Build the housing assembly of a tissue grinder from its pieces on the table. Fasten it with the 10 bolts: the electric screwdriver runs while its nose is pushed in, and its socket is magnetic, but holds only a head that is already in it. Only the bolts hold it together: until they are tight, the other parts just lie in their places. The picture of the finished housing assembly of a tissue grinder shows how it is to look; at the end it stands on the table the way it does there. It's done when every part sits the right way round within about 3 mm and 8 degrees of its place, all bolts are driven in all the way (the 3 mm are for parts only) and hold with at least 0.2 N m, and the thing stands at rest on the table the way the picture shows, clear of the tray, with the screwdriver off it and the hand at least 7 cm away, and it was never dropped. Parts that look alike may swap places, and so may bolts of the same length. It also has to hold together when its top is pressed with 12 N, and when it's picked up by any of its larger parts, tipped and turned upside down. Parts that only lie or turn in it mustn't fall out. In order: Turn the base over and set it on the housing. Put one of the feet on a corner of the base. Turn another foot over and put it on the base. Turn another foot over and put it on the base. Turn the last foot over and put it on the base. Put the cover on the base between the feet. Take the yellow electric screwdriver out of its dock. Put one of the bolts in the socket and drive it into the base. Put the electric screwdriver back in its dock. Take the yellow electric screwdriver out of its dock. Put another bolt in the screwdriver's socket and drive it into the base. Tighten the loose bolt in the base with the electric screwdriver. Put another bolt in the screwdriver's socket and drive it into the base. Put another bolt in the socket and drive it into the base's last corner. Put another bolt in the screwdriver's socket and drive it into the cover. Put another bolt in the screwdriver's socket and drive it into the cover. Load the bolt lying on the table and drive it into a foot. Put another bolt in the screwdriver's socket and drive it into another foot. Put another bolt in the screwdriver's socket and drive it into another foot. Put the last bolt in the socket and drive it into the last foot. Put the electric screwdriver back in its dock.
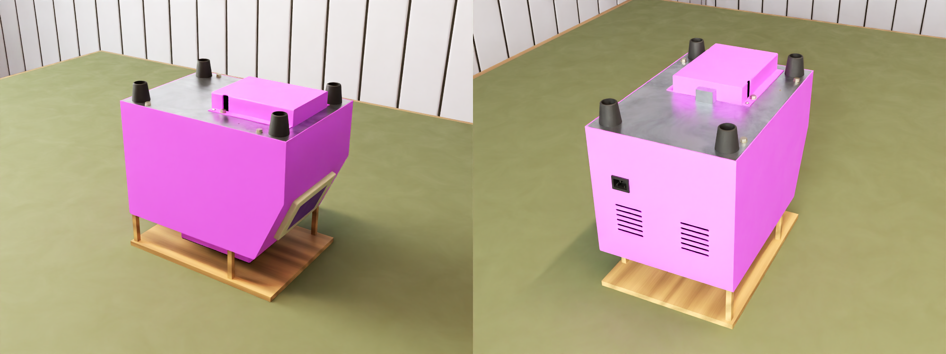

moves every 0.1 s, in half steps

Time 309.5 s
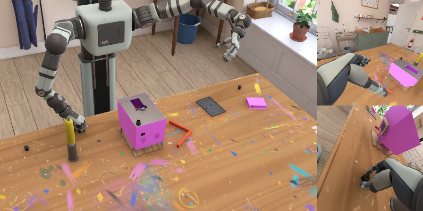C539 R423805564501600500599499489015t513520605i513559605m506537562r492534556e405695576 L586712610424561478473500596081t513510603i518411604m503411605r489410602e561687696

Rt499505500i499496500
Rt499505500i499496500
Rt500505500i500495500
Rt500505500i500495500
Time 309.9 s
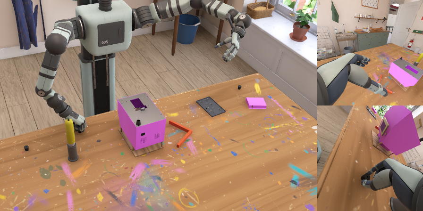C539 R423805564501600500599499489008t513526605i512555606m506537562r492534556e405695576 L586712610424561478473500596081t513510603i518411604m503411605r489410602e561687696

Rt500501500i500498500
Rt501505498i501496498m500500499r500500499
Rt501507498i501494498m500500497r500500497
Rt501508498i501494499
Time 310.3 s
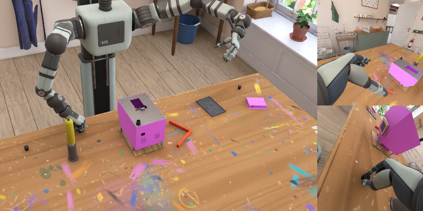C539 R423805564501600500599499489006t513527605i513554605m506537560r492534554e405695576 L586712610424561478473500596081t513510603i518411604m503411605r489410602e561687696

Rt500507498i501494499m500500497r500500498
Rm500500497r500500498
Ri501493498r500500498
Rm500500498r500500498
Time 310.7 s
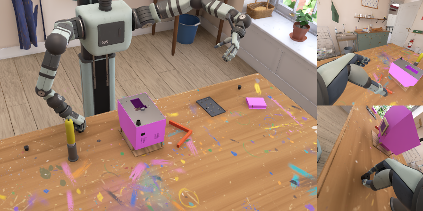C539 R423805564501600500599499489006t512527604i513554605m506537557r492534551e405695576 L586712610424561478473500596081t513510603i518411604m503411605r489410602e561687696

Rr500501498
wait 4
Rt501506499
Lm500501500
Li498500500m500516499r500509501
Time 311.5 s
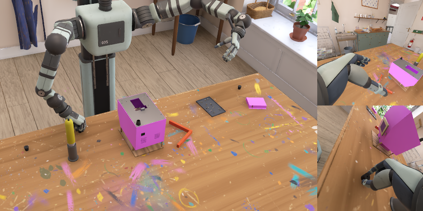C539 R423805564501600500599499489006t513526605i513554605m506537556r492535550e405695576 L586712610424561478473500596081t513510603i518411604m503411605r489410602e561687696

Rt501507498 Li497500500m500537488r500536496
Li496500500m501546468r502553473
Li497500500m502534464r502543457
Lm501515474r502519463
